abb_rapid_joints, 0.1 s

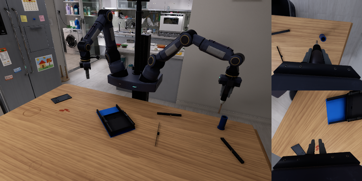R joints -51 25 -60 111 2 54 38, 400 -232 260, 0 0 -100, 71 71 0, 13. L joints 48 32 -28 56 8 76 -71, 285 711 262, -1 -1 -100, 1 100 -1, 32. Torso joints 552. Base. Camera 1301 503 723, -83 -32 -46, -37 93 3
T_ROB_R: MoveAbsJ [-51.1,24.7,-59.9,111.1,1.6,53.6,38.3], vmax, fine, tool0;
T_ROB_R: g_MoveTo 12.5;
T_ROB_L: MoveAbsJ [47.8,32.4,-28.4,56.0,8.2,76.0,-70.9], vmax, fine, tool0;
T_ROB_L: g_MoveTo 31.8;
Set_torso [552.3];
Set_base [0.0,0.0,0.0];

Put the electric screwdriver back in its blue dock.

T_ROB_R: MoveAbsJ [-51.0,24.7,-59.9,111.1,1.6,53.6,38.2], vmax, fine, tool0;
T_ROB_L: MoveAbsJ [53.3,37.8,-27.4,44.7,10.4,81.1,-72.9], vmax, fine, tool0;
T_ROB_L: g_MoveTo 0.1;
